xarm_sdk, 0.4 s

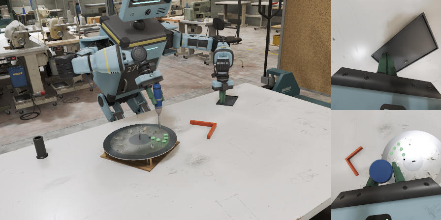R 579 -274 190, 50 0 -87, 0 -100 0, 34. L 525 247 15, 1 0 -100, 51 86 0, 2. Base. Camera 1489 -1026 645, -69 60 -39, 67 74 -6
right.set_servo_cartesian([579.4, -273.9, 190.4, -179.9, -30.1, -0.1])
right.set_gripper_position(262)
left.set_servo_cartesian([525.1, 246.5, 15.2, 179.9, 0.3, 149.6])
left.set_gripper_position(13)
base.move(0.0, 0.0, 0.0)

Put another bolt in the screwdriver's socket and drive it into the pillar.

right.set_servo_cartesian([579.3, -273.7, 183.3, -180.0, -29.9, -0.1])
right.set_gripper_position(0)
left.set_servo_cartesian([524.9, 246.2, 15.1, 179.9, 0.3, 149.5])
left.set_gripper_position(0)
base.move(-0.1, 0.1, 0.0)
